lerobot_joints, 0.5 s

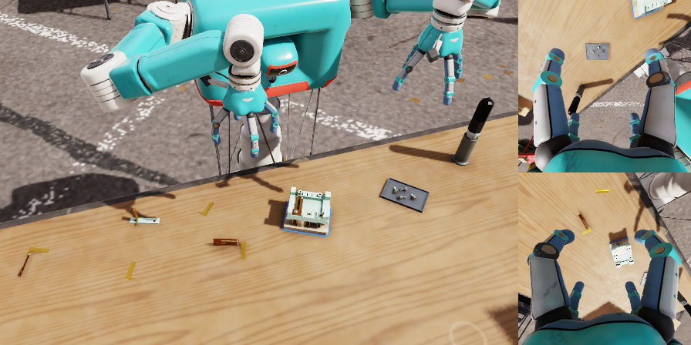R joints 89 50 -49 98 -80 113 159, 448 -181 305, 0 0 -100, 0 100 0, 105, tips 0 -59 123, 59 0 123, 0 59 123, -59 0 123. L joints 100 55 -55 86 -74 115 -31, 469 215 372, 0 0 -100, 0 -100 0, 126, tips 0 73 123, 73 0 123, 0 -73 123, -73 0 123. Torso joints 380. Base. Camera 1122 -371 922, -66 21 -72, 30 95 1
{"right_j1.pos": 89.4, "right_j2.pos": 50.3, "right_j3.pos": -49.4, "right_j4.pos": 97.7, "right_j5.pos": -79.6, "right_j6.pos": 112.9, "right_j7.pos": 159.3, "right_grip.pos": 83, "right_thumb_x.pos": 0.0, "right_thumb_y.pos": -59.5, "right_thumb_z.pos": 123.1, "right_index_x.pos": 59.2, "right_index_y.pos": 0.0, "right_index_z.pos": 123.3, "right_middle_x.pos": 0.0, "right_middle_y.pos": 59.2, "right_middle_z.pos": 123.3, "right_ring_x.pos": -59.2, "right_ring_y.pos": 0.0, "right_ring_z.pos": 123.3, "left_j1.pos": 100.1, "left_j2.pos": 54.9, "left_j3.pos": -55.2, "left_j4.pos": 86.2, "left_j5.pos": -74.1, "left_j6.pos": 115.2, "left_j7.pos": -31.1, "left_grip.pos": 100, "left_thumb_x.pos": 0.0, "left_thumb_y.pos": 72.7, "left_thumb_z.pos": 123.1, "left_index_x.pos": 72.8, "left_index_y.pos": 0.0, "left_index_z.pos": 123.1, "left_middle_x.pos": 0.0, "left_middle_y.pos": -72.8, "left_middle_z.pos": 123.1, "left_ring_x.pos": -72.8, "left_ring_y.pos": 0.0, "left_ring_z.pos": 123.1, "t1.pos": 380.0, "forward.pos": 0.0, "left.pos": 0.0, "turn_left.pos": 0.0}

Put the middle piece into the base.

{"right_j1.pos": 89.4, "right_j2.pos": 50.3, "right_j3.pos": -49.4, "right_j4.pos": 97.7, "right_j5.pos": -79.6, "right_j6.pos": 112.9, "right_j7.pos": 159.3, "right_grip.pos": 59, "right_thumb_x.pos": 0.0, "right_thumb_y.pos": -47.5, "right_thumb_z.pos": 123.1, "right_index_x.pos": 37.4, "right_index_y.pos": 0.0, "right_index_z.pos": 123.2, "right_middle_x.pos": 0.0, "right_middle_y.pos": 37.4, "right_middle_z.pos": 123.2, "right_ring_x.pos": -37.4, "right_ring_y.pos": 0.0, "right_ring_z.pos": 123.2, "left_j1.pos": 100.1, "left_j2.pos": 54.9, "left_j3.pos": -55.2, "left_j4.pos": 86.2, "left_j5.pos": -74.1, "left_j6.pos": 115.2, "left_j7.pos": -31.1, "left_grip.pos": 100, "left_thumb_x.pos": 0.0, "left_thumb_y.pos": 72.7, "left_thumb_z.pos": 123.1, "left_index_x.pos": 72.8, "left_index_y.pos": 0.0, "left_index_z.pos": 123.1, "left_middle_x.pos": 0.0, "left_middle_y.pos": -72.8, "left_middle_z.pos": 123.1, "left_ring_x.pos": -72.8, "left_ring_y.pos": 0.0, "left_ring_z.pos": 123.1, "t1.pos": 380.0, "forward.pos": 0.0, "left.pos": 0.0, "turn_left.pos": 0.0}
